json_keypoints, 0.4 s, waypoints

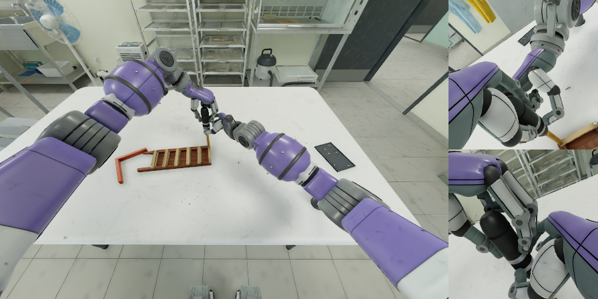R 624 77 901, 13 86 -49, 99 -15 0, 14, tips 19 27 106, 20 67 107, 6 45 63, -11 43 55. L 624 69 945, 0 -3 -100, -12 99 -3, 22, tips 15 -24 124, 24 -62 125, 6 -61 125, -10 -43 56. Base. Head 0 50. Camera 163 0 1308, 64 0 -77, 0 -100 0
{"right": {"points": [608.9, -26.7, 959.5, 607.6, 79.5, 901.0, 641.3, 74.3, 900.9], "thumb": [18.6, 26.8, 106.5], "index": [20.1, 66.8, 106.8], "middle": [6.4, 44.9, 62.9], "ring": [-10.7, 42.8, 55.5]}, "left": {"points": [624.6, 73.1, 1065.3, 621.9, 89.9, 944.7, 626.8, 48.3, 946.0], "thumb": [15.2, -24.3, 124.4], "index": [24.1, -61.7, 124.9], "middle": [5.6, -60.6, 125.4], "ring": [-9.8, -43.1, 55.6]}, "base": [0.0, 0.0, 0.000], "head": [0.000, 0.873]}

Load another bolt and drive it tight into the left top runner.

{"right": {"points": [609.9, -26.7, 951.8, 615.6, 78.4, 893.2, 635.3, 75.4, 893.2], "thumb": [19.0, 46.5, 96.6], "index": [20.9, 50.2, 98.3], "middle": [6.4, 45.0, 62.8], "ring": [-10.8, 42.8, 55.4]}, "left": {"points": [623.9, 71.9, 1058.1, 621.9, 81.1, 937.7, 624.9, 54.5, 938.6], "thumb": [17.5, -47.4, 117.5], "index": [22.5, -53.2, 121.7], "middle": [5.3, -49.3, 120.7], "ring": [-9.8, -43.1, 55.7]}}
